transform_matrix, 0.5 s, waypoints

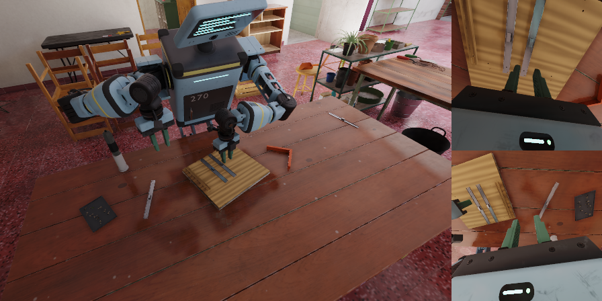R 440 -302 287, 0 0 -100, 26 -97 0, 30. L 417 -44 96, -1 0 -100, -27 96 1, 28. Base. Camera 1071 -325 766, -69 29 -66, 41 91 -3
right matrix: 0.966 0.259 0.004 0.440 0.259 -0.966 0.002 -0.302 0.005 0.000 -1.000 0.287; gripper: 0.030
left matrix: -0.962 -0.274 -0.007 0.417 -0.274 0.962 0.003 -0.044 0.006 0.005 -1.000 0.096; gripper: 0.028
base: 0.000 0.000 0.000

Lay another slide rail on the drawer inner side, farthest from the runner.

left matrix: -0.962 -0.274 0.002 0.417 -0.274 0.962 0.005 -0.044 -0.003 0.004 -1.000 0.096; gripper: 0.033
